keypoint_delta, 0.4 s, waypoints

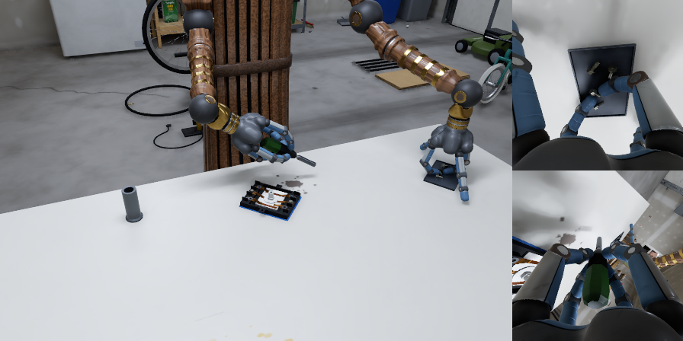R 93 637 1062, 83 55 13, 56 -82 -14, 27, tips 0 -23 178, 25 -1 178, 0 23 178, -22 0 179. L 611 741 1095, 0 100 1, 100 0 8, 13, tips 0 16 163, 146 0 158, 0 -16 163, -146 0 158. Base. Camera 745, 0 56 83, 100 -1 0

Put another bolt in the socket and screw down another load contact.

R500499500508488497491513502t500527483i463500475m500464476r538500473 L500500500487500499513500501t500492500i500500500m500508500r499500499 B500500500
